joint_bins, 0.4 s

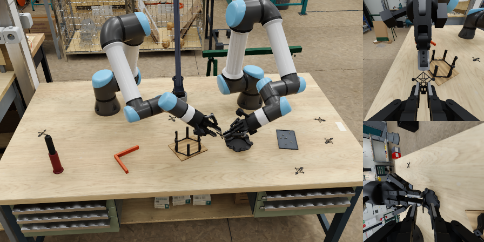R joints 26 27 104 158 47 37, 519 137 176, -1 77 -64, -1 -64 -77, 25. L joints -15 8 124 109 35 62, 520 204 154, 0 -85 -53, -100 1 -1, 13. Camera 1720 -78 1168, -79 4 -61, 6 100 -1

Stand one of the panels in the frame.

130 131 126 131 129 130 76 128 128 128 128 128 128 30
